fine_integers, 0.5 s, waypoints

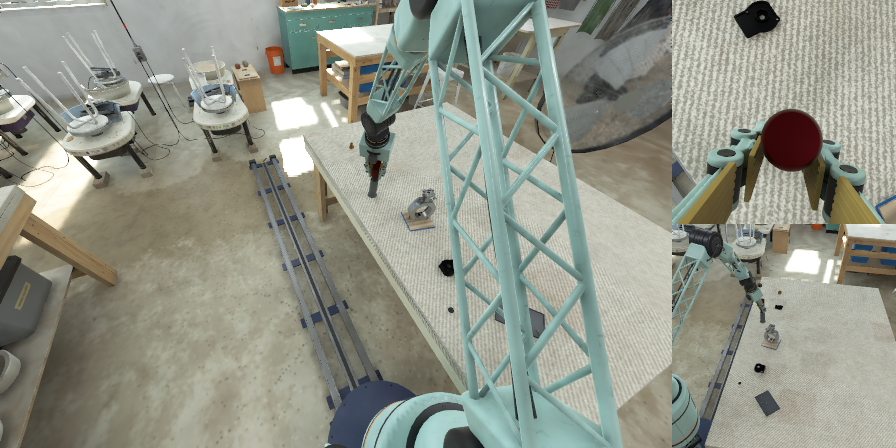R 953 230 138, 37 -6 -93, -16 -99 0, 35. Base. Head 12 50. Camera 55 226 820, 63 13 -77, 21 -98 0
95271,22954,13788,30439,-2493,5950,3472,0,0,0,2098,8743

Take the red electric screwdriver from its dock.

95271,22958,14800,30445,-2492,5947,1965,0,0,-1,2092,8746
